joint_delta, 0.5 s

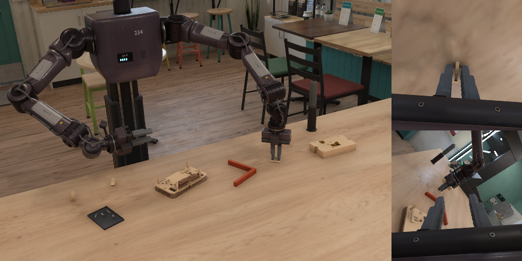R joints 38 54 -62 90 -27 54 158, 474 -72 960, 0 100 0, 50 0 87, 38. L joints 77 42 -110 48 -61 11 56, 560 429 773, 0 0 -100, 69 72 0, 12. Torso joints 745. Base. Camera 1965 -524 1662, -84 36 -41, 42 91 -5

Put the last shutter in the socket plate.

L500497500496499502499497 B500500500
